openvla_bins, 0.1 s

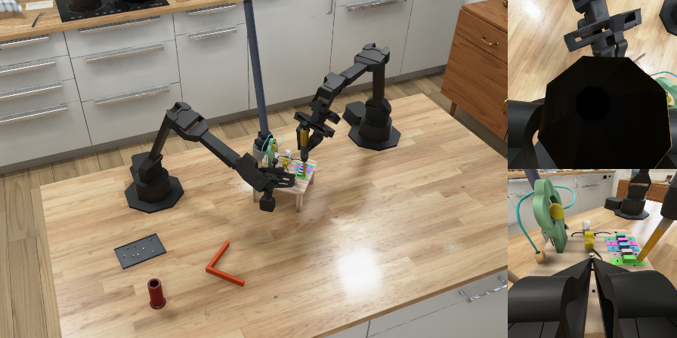R 91 8 1866, 33 -18 93, 94 15 -30, 2. L 168 -68 1802, -33 88 35, -67 -47 57, 28. Camera 1310, -1 -78 -63

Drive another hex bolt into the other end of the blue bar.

131 128 130 132 127 130 0 128 128 128 128 128 128 87
